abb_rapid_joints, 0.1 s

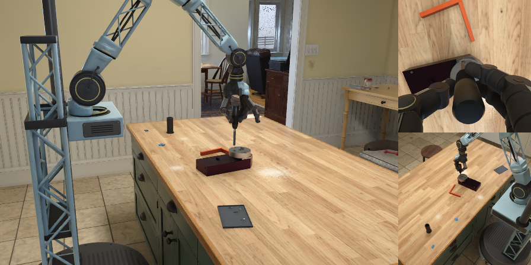R joints 4 29 0 108 5 41 1, 692 -31 976, 4 5 -100, 99 -15 3, 20, tips 0 -22 175, 30 9 178, 0 21 177, -30 95 176. Torso joints 506. Camera -14 -1526 1362, 32 91 -26, 94 -33 0
MoveAbsJ [4.3,28.9,0.1,108.4,5.0,40.8,0.7], vmax, fine, tool0;
g_MoveTo 19.9;
Set_thumb [0.0,-22.1,175.0];
Set_index [30.3,8.7,177.5];
Set_middle [0.0,21.0,176.8];
Set_ring [-30.3,94.9,175.9];
Set_torso [506.3];

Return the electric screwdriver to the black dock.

MoveAbsJ [3.3,28.1,0.5,108.8,4.6,41.2,0.9], vmax, fine, tool0;
g_MoveTo 4.4;
Set_thumb [0.0,-3.9,168.1];
Set_index [30.3,1.9,175.1];
Set_middle [0.0,-0.4,168.0];
Set_ring [-30.3,94.5,176.0];
